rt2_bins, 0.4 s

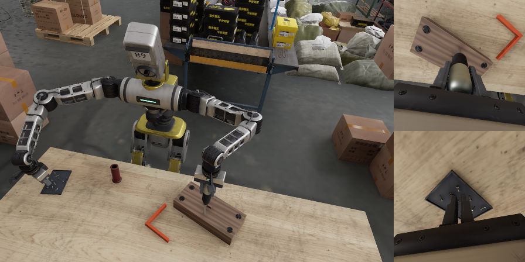R 442 -410 38, -20 8 -98, -33 -94 -1, 7. L 442 359 227, 0 0 -100, -7 -100 0, 36. Base. Camera 1074 384 1077, -75 -11 -65, -20 98 7

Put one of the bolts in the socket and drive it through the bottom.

0 128 128 128 128 128 128 235 128 128 128 128 128 128 196 128 128 128
